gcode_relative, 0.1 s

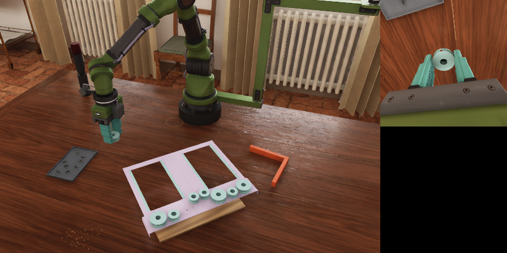R 364 -159 873, 0 -1 -100, -100 0 0, 40. Camera 1028 359 1478, -76 -30 -58, -35 93 -1

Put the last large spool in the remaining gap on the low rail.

G91 G1 X13.9 Y19.8 Z0.5 A0.1 B0.0 C4.5 S38.4
